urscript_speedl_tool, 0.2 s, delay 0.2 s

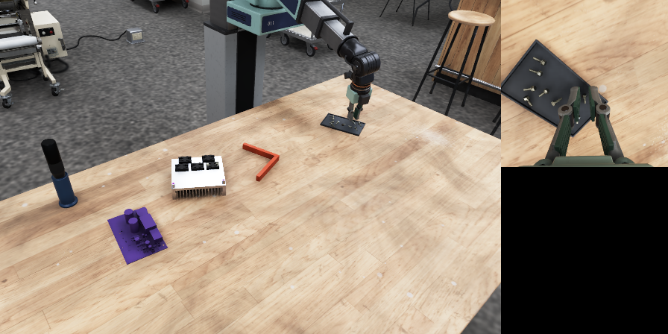R 416 690 1235, 8 97 22, 95 -14 29, 13. Base. Camera 723, 3 61 79, 100 -4 0

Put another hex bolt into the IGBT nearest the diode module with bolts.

speedl(in_tool([-0.003, -0.004, 0.018, 0.00, 0.00, 0.00]), a=5)
rq_move(221)
set_base([0.000, 0.000, 0.00])
